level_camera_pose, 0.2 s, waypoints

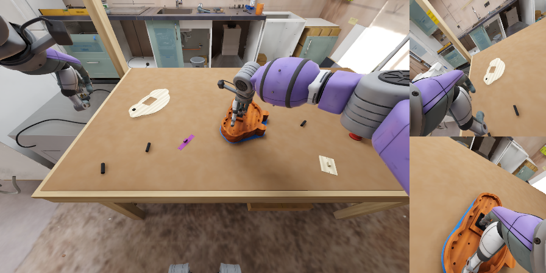R 139 426 466, -10 97 -23, 38 25 89, 70, tips 15 -12 123, 15 103 125, 6 43 74, -10 40 66. L -290 212 298, 0 100 0, 35 0 -94, 30, tips 16 -15 107, 16 -78 108, 6 -44 74, -10 -40 66. Base. Head 0 50. Camera 1244, 0 77 64, 100 0 0
R535607366490597477538525589070t500500500i500500500m500500500r500500500 L428553325500600500535500406030t500500500i500500500m500500500r500500500 B500500500 E500500

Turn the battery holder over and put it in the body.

R532607364490597476538526589071i500502499 L428553324500600500535500406030
